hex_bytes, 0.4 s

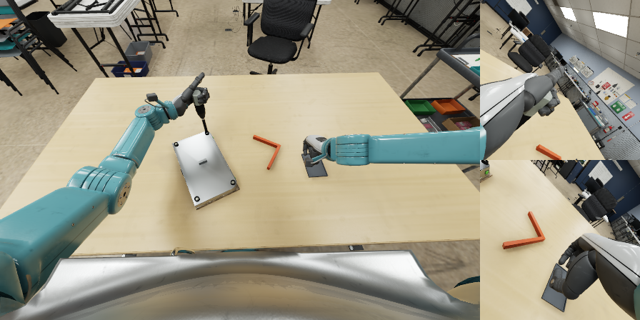R 239 507 329, -1 100 0, -3 0 100, 3, tips 18 34 106, 18 60 108, 7 44 74. L -93 374 492, 99 -4 -14, -14 -1 -99, 0, tips 66 -95 80, 22 -37 74, 5 -35 72. Base. Head -1 58. Camera 1370, 0 84 53, 100 0 0

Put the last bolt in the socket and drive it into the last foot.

800800800800800800F668008008008008008008008008007D28077FC800800800FFF800800800800800800800800800800800800800800
